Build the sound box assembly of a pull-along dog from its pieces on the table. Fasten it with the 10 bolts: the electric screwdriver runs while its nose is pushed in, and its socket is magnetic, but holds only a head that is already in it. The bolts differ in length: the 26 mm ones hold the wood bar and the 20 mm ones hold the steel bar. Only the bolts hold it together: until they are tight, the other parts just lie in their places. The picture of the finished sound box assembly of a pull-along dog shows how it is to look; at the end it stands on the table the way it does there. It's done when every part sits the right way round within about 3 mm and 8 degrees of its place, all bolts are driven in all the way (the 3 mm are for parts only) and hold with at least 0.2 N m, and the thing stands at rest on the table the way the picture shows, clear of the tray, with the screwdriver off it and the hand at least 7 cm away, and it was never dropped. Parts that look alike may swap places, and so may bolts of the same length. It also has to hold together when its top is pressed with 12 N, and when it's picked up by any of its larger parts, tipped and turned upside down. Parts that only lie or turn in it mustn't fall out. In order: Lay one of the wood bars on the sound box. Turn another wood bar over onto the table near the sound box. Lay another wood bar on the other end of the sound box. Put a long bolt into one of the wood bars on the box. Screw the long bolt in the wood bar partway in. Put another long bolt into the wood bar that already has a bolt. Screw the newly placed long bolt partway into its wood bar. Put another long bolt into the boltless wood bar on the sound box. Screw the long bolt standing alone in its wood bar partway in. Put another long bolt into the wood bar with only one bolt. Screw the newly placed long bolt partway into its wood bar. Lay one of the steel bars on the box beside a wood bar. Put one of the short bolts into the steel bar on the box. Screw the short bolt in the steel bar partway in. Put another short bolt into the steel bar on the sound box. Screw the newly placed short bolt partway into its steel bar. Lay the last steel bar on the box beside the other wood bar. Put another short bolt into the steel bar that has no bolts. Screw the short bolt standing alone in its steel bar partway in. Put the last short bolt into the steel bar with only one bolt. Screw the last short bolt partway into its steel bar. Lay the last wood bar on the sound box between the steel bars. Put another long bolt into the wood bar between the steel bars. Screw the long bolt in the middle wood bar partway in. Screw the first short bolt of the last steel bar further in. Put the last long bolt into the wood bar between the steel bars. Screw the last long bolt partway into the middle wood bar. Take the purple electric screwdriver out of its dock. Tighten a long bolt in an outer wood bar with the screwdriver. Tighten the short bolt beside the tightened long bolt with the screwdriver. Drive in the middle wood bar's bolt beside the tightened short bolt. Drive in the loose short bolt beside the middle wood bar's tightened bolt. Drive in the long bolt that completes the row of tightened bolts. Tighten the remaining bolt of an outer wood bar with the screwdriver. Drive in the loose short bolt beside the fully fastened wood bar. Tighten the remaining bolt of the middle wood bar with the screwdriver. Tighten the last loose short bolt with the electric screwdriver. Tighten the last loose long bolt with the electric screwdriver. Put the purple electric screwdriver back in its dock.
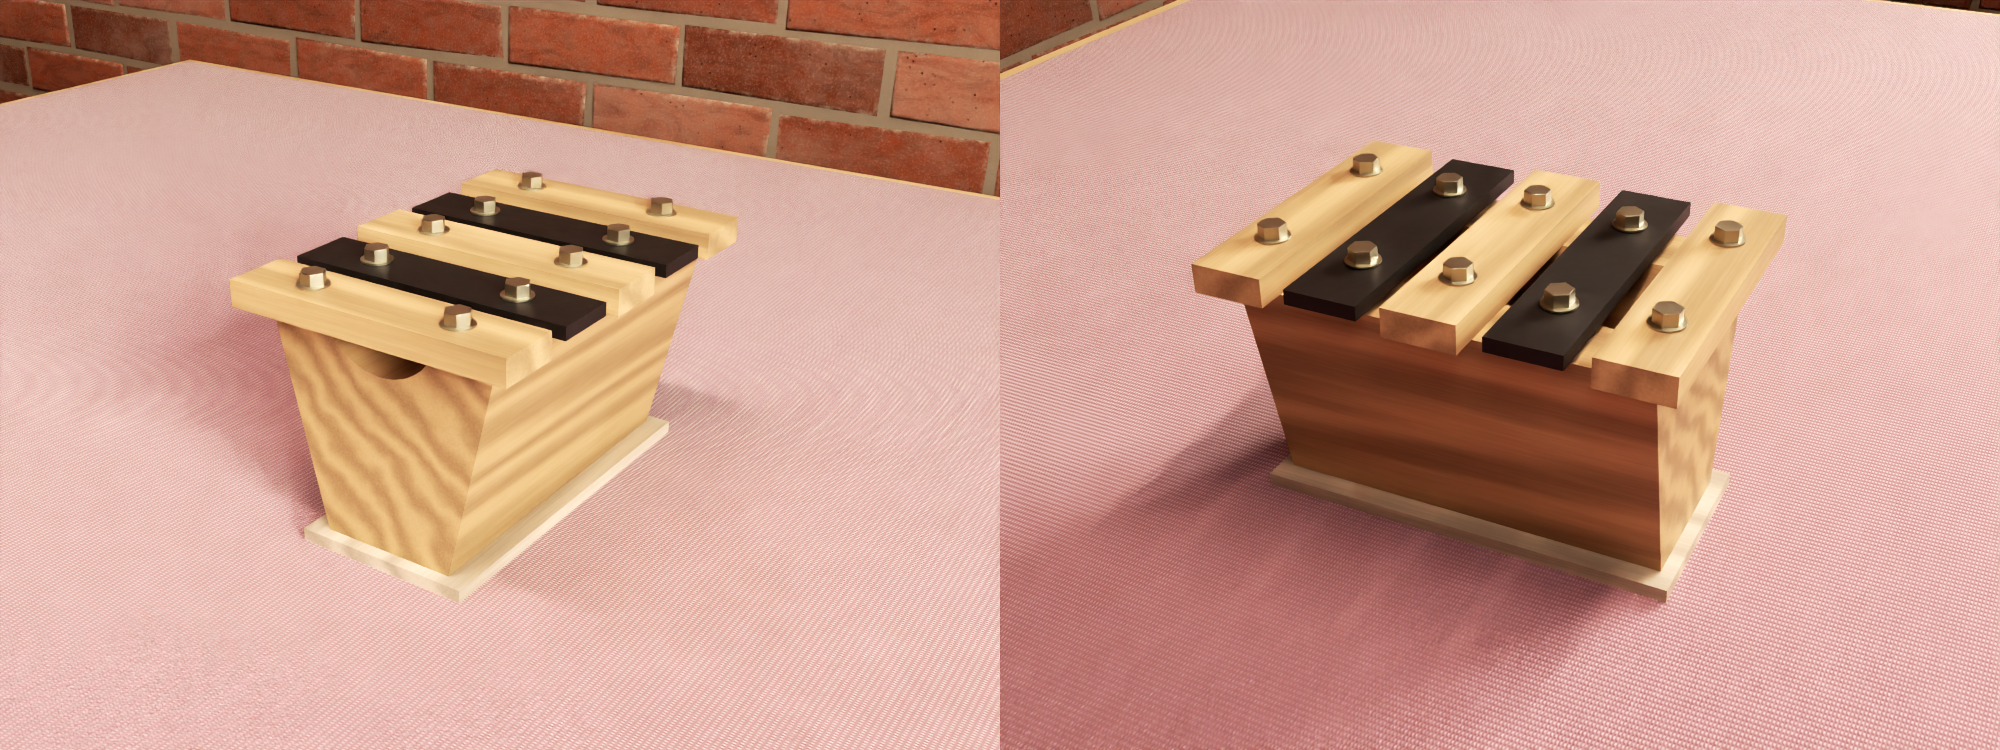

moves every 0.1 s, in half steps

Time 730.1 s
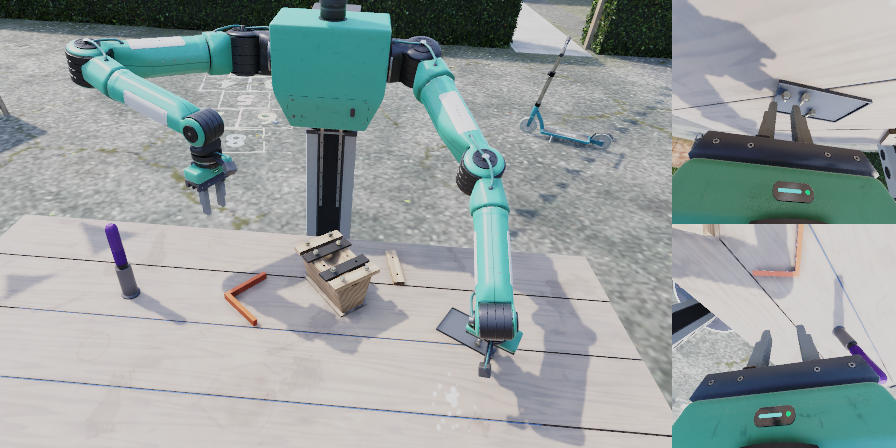C537 R432666487500600500444500417037e355593537 L604717431530583547416500555020e593634492

hold
hold
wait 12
L501500506
L501504506
L502508509500502500500
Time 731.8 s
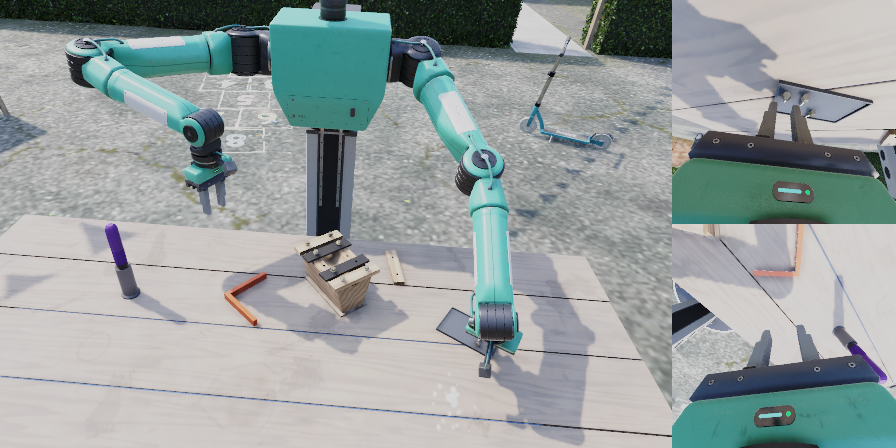C537 R432666487500600500444500417037e355593537 L604718431530583547416499555020e593634492

L502508509
L503506507
L499506504
L499506504
L501506506
